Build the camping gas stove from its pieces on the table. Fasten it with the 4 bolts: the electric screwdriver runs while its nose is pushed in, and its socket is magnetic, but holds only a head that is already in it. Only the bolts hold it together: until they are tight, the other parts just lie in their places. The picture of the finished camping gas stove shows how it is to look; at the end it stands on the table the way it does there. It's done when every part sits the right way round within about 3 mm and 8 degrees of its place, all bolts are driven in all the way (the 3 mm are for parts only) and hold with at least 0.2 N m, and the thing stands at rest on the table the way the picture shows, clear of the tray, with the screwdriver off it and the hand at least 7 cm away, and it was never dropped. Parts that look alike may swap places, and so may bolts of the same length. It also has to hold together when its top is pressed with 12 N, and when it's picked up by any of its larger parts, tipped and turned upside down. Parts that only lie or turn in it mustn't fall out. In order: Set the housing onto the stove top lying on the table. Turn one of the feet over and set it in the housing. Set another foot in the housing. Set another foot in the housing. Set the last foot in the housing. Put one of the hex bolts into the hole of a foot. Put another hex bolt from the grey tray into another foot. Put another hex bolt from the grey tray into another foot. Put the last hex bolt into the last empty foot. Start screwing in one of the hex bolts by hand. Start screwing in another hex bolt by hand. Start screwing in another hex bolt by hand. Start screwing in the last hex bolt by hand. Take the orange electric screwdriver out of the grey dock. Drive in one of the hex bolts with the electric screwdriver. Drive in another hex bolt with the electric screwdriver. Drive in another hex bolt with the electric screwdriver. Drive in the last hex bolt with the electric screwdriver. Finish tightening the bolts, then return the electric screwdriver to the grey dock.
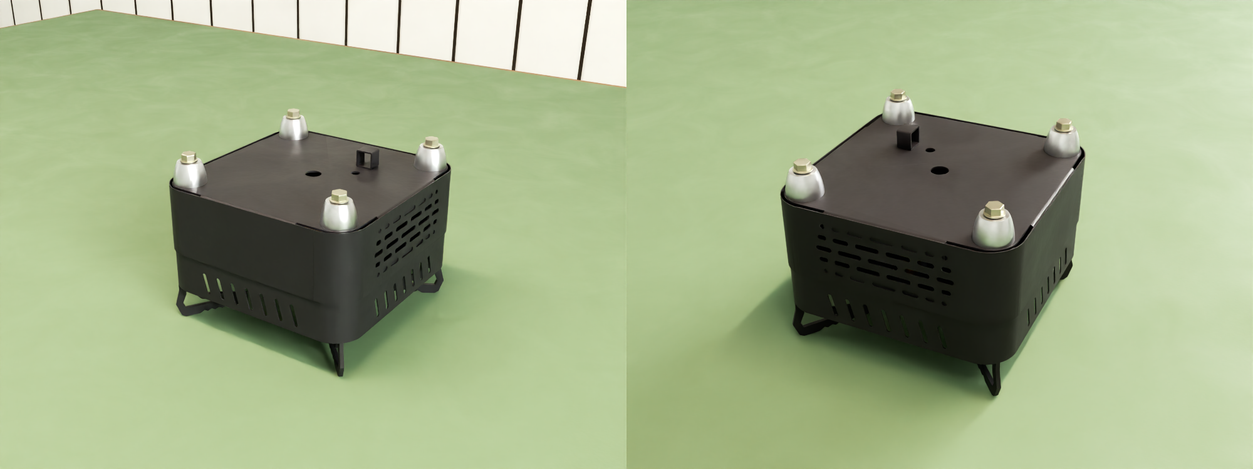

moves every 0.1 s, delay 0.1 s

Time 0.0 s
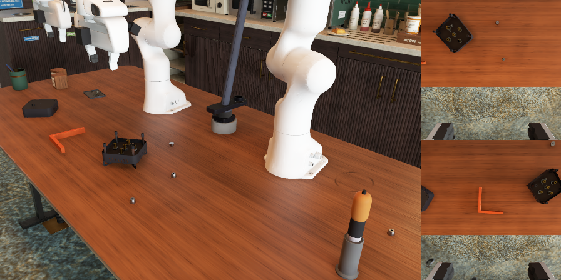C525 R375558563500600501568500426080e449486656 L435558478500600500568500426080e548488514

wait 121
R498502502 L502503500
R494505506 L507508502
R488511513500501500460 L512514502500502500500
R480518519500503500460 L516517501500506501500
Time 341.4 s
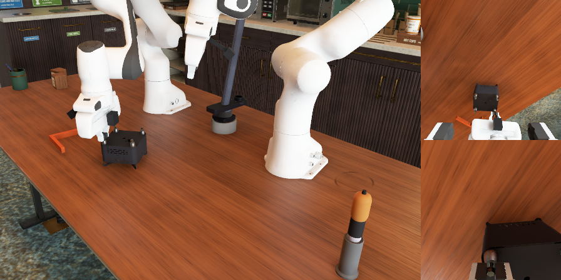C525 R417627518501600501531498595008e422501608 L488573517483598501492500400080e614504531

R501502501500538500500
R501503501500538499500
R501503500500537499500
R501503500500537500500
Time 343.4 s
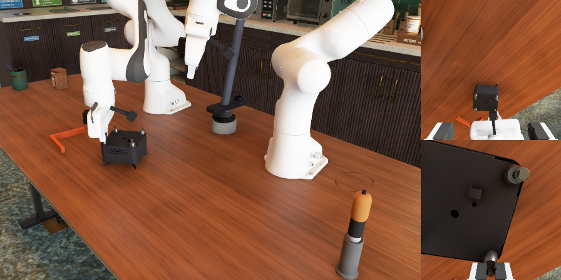C525 R418627518499600499490499400008e437500605 L488573517483598501492500400080e614504531

R499503501500534500500
R499503501500529500508
R499503501500518500500
hold
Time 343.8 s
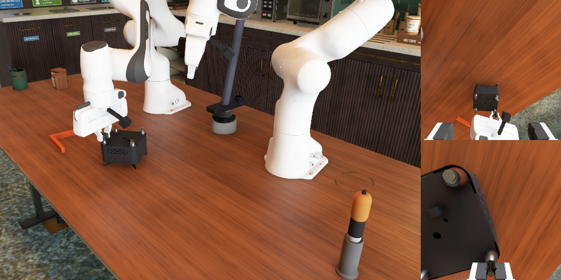C525 R417627518498600499449499414008e439500605 L488573517483598501492500400080e614504531

R501500500
R501497500500498500500
R500497500500489500500
R499498500501479499500
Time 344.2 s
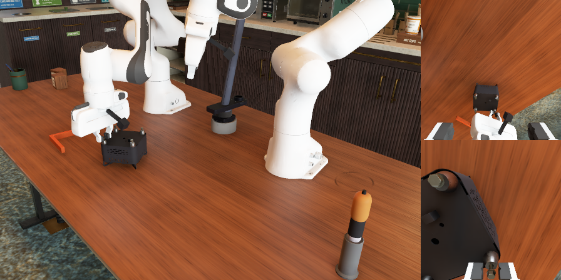C525 R417627518498600499447499416016e439500605 L488573517483598501492500400080e615504531

R500499500501470499500
R500499500501465499500
R500500500500463500500
R500500499500463500500
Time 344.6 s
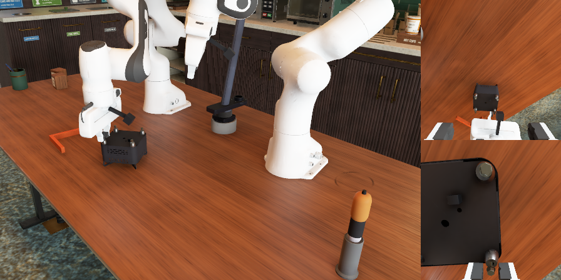C525 R417627518500600501491501400016e436500605 L488573517483598501492500400080e615504531

R500500500500463500500
R500500500500463500500
R500500500500463500500
R500500500500463500500
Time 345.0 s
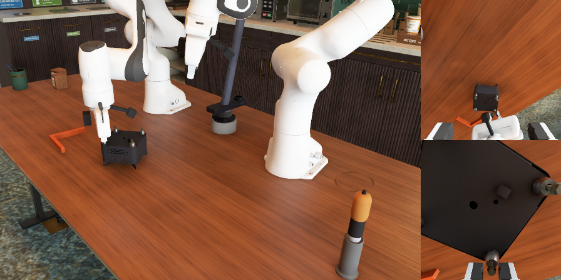C525 R417627518500600500540500408016e434500606 L488573517483598501492500400080e615504531

R499500500500463500500
R500500500500463500500
R500500500500463500500
R500500500500463500500
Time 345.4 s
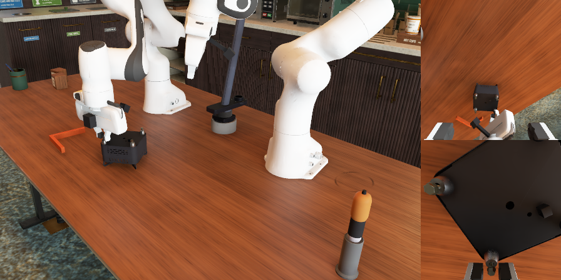C525 R417627518500600500587500451016e431500606 L488573517483598501492500400080e615504531

R500500500500464500500
R500500500500468500500
R500500500500473500500
R500500500500484500500
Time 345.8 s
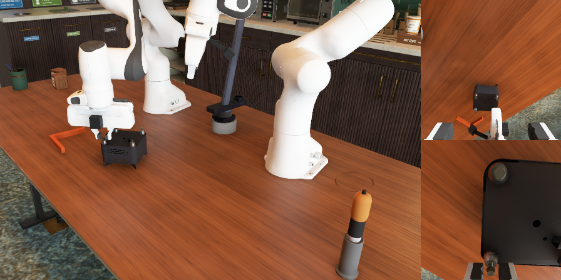C525 R417627518500600500600500501016e428500607 L488573517483598501492500400080e615504531

hold
R500500500500500500500
hold
Re494500502
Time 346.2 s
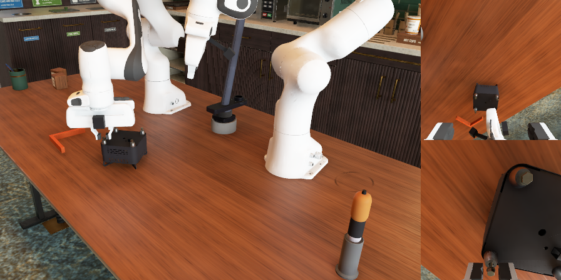C525 R417627518500600500599500511016e428500607 L488573517483598501492500400080e615504531

hold
hold
hold
hold
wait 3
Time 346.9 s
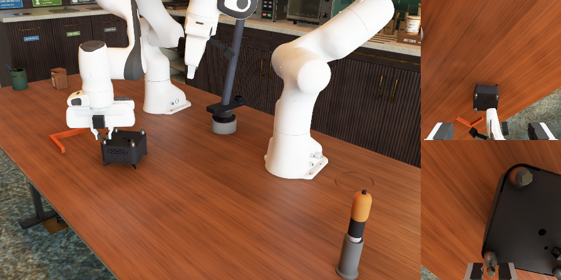C525 R417627518500600500599500511016e427501607 L488573517483598501492500400080e615504531

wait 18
R500500500500500500497
hold
hold
R500500500500500500497
hold
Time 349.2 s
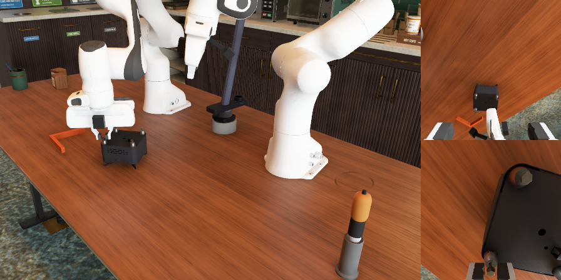C525 R417627518500600500599500511010e427501607 L488573517483598501492500400080e615504531

R500500500500500500497
hold
hold
R500501500
R500502500
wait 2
R500503500500504500500
R500502500500515500500
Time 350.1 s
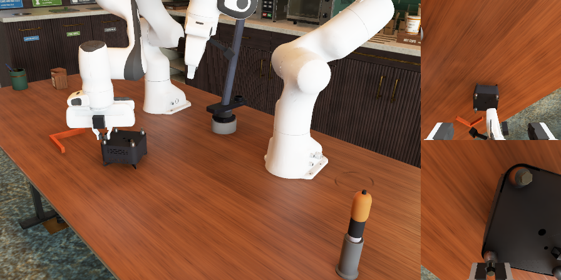C525 R417627518500600500599500511008e427501607 L488573517483598501492500400080e615504531

R500502500500525500500
R500502500500533500500
R500502500500537500500
R500503500500538500500
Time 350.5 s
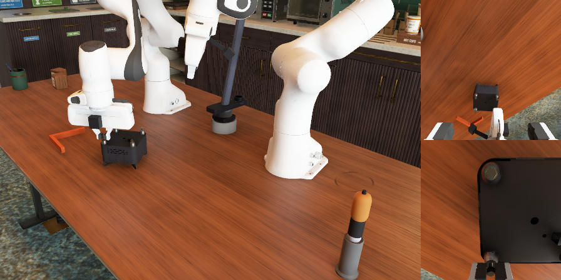C525 R417627518500600500595500470008e429500607 L488573517483598501492500400080e614504531

R499503500500538500500
R499503500500538500500
R500503500500538500500
R500503500500538500500
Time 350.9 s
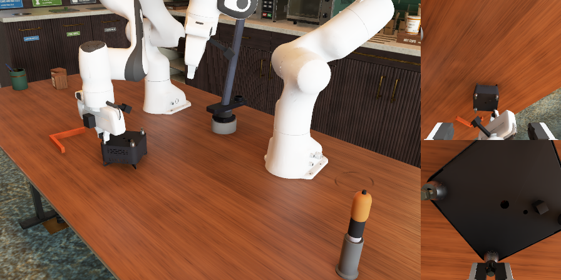C525 R417627518500600500564500423008e432500606 L488573517483598501492500400080e615504531

R499503501500538500500
R499503501500538500500
R499503501500538500500
R499503501500537500500
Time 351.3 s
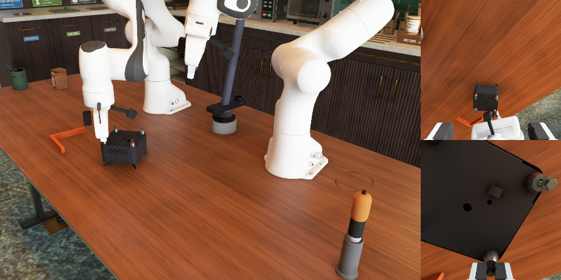C525 R417627518500600500518500402008e434500606 L488573517483598501492500400080e614504531

R499503501500538499500
R500503501500536499500
R500503501500532500500
R500504501501524500508
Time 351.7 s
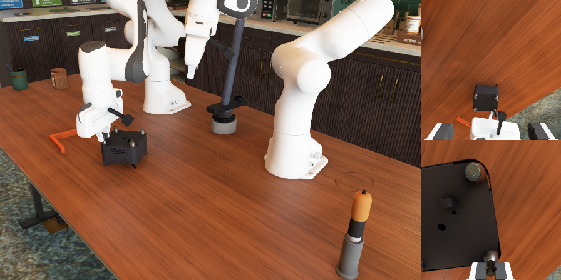C525 R417627518500600500458500409008e437500605 L488573517483598501492500400080e614504531

R500504501501512500500
R500503501500503500500
R500499500
R499496500500496500500
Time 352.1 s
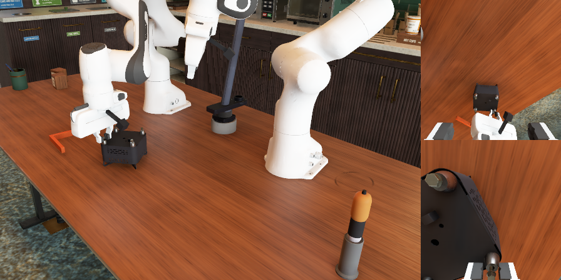C525 R417628519500600501443500418016e438501605 L488573517483598501492500400080e614504531

R499496500500485500500
R500497499500475500500
R500499500500468500500
R500500500500464500500
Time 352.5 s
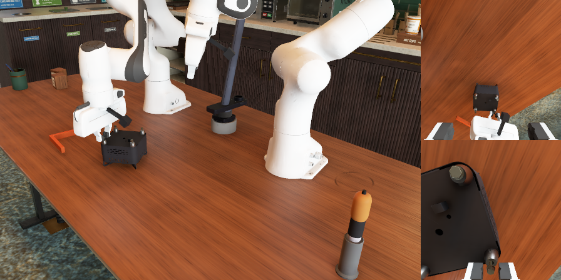C525 R417627518500600500462500408016e437500605 L488573517483598501492500400080e615504531

R500500500500463500500
R500500500500463500500
R499500500500463500500
R500500500500463500500
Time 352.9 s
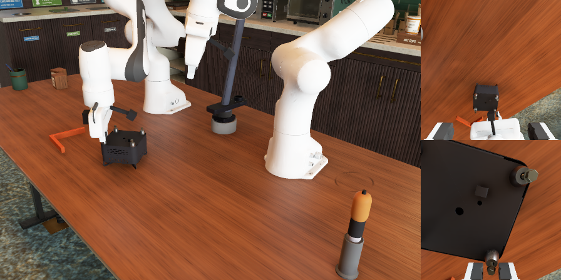C525 R417627518500600500517500401016e434500606 L488573517483598501492500400080e615504531

R500500500500463500500
R500500500500463500500
R500500500500463500500
R500500500500463500500
